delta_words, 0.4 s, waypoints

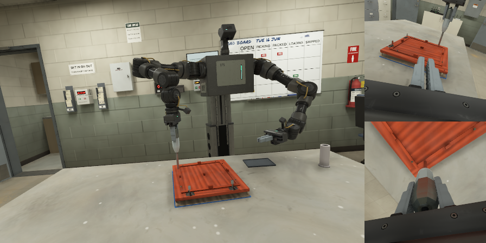R -55 216 837, 1 100 0, -27 0 -96, 34. L 385 276 861, -95 7 -31, -31 0 95, 6. Base. Camera 428, -1 16 99, 100 9 0

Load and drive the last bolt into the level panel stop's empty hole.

R down 4 tipaway 0 close 10 L right 0 tipaway 0 open 2 B500500500
